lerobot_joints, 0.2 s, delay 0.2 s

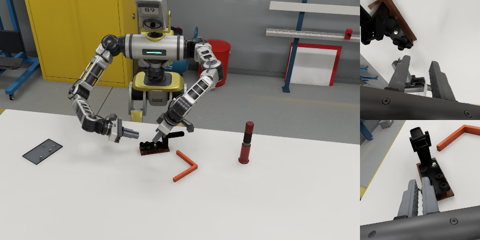R joints 44 31 -43 78 -67 77 -73, 467 -56 79, -17 91 -39, 99 15 -6, 8. L joints 96 14 -104 46 -47 82 95, 560 50 148, -19 -46 -87, 93 -37 0, 32. Torso joints 325. Base. Camera 1684 150 1055, -81 -1 -59, -3 100 2
{"right_j1.pos": 43.6, "right_j2.pos": 31.4, "right_j3.pos": -43.0, "right_j4.pos": 78.4, "right_j5.pos": -66.9, "right_j6.pos": 76.7, "right_j7.pos": -72.7, "right_grip.pos": 7, "left_j1.pos": 96.5, "left_j2.pos": 14.2, "left_j3.pos": -104.0, "left_j4.pos": 46.2, "left_j5.pos": -46.9, "left_j6.pos": 81.6, "left_j7.pos": 95.4, "left_grip.pos": 29, "t1.pos": 325.0, "forward.pos": 0.0, "left.pos": 0.0, "turn_left.pos": 0.0}

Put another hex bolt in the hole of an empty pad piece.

{"right_j1.pos": 39.6, "right_j2.pos": 22.5, "right_j3.pos": -42.1, "right_j4.pos": 75.5, "right_j5.pos": -64.4, "right_j6.pos": 71.6, "right_j7.pos": -79.8, "right_grip.pos": 0, "left_j1.pos": 96.4, "left_j2.pos": 14.2, "left_j3.pos": -104.0, "left_j4.pos": 46.2, "left_j5.pos": -46.9, "left_j6.pos": 81.6, "left_j7.pos": 95.4, "left_grip.pos": 29, "t1.pos": 325.0, "forward.pos": 0.0, "left.pos": 0.0, "turn_left.pos": 0.0}
